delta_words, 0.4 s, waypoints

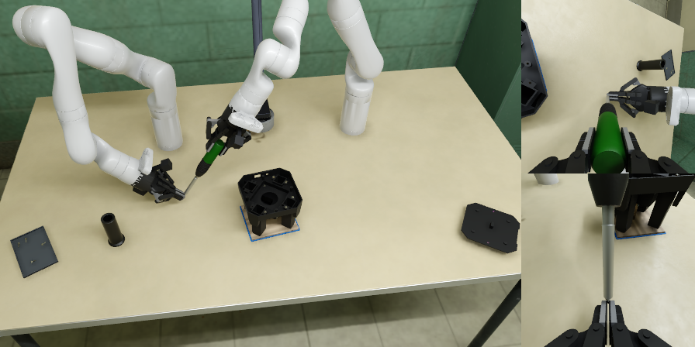R -259 1060 910, 70 71 8, 11 0 -99, 2. L -124 877 924, -51 86 -6, -85 -52 -10, 31. Camera 1121, 0 73 68, 100 1 0

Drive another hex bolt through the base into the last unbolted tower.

R right 1 up 6 tipnear 1 tipleft 11 close 2 L left 2 tipnear 1 cw 2 close 10
